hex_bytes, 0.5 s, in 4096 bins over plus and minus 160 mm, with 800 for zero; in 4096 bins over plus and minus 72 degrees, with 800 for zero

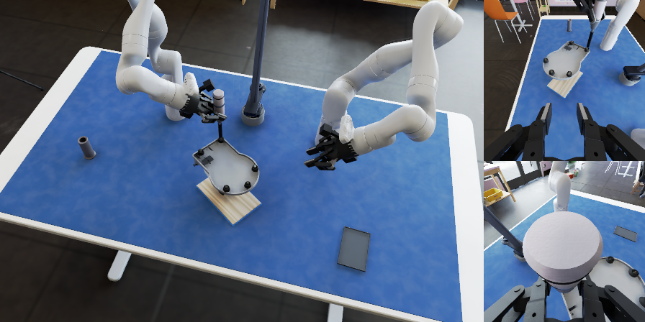R -62 969 900, 74 63 21, 27 0 -96, 35. L 230 959 714, -69 70 17, 24 0 97, 39. Camera 1309, 1 81 59, 100 -2 0

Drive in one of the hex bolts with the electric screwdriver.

8567FD7C6800800800FFF8008008008008008008C3
